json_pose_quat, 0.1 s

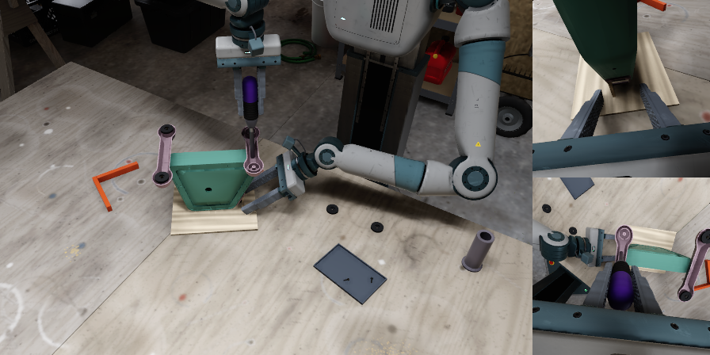R 534 -92 326, 1 2 -100, 59 -80 -1, 33. L 536 -109 22, 48 -65 -59, -81 -59 0, 66. Base. Camera 1266 409 976, -61 -38 -70, -53 85 0
{"right": {"position": [0.534, -0.092, 0.326], "rotation": [0.010, -0.950, -0.313, -0.006], "gripper": 0.033}, "left": {"position": [0.536, -0.109, 0.022], "rotation": [0.205, 0.795, -0.404, 0.404], "gripper": 0.066}, "base": [0.000, 0.000, 0.000]}

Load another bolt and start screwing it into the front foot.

{"right": {"position": [0.533, -0.089, 0.327], "rotation": [0.003, -0.950, -0.313, 0.000], "gripper": 0.000}, "left": {"position": [0.534, -0.105, -0.006], "rotation": [0.191, 0.810, -0.407, 0.377]}}
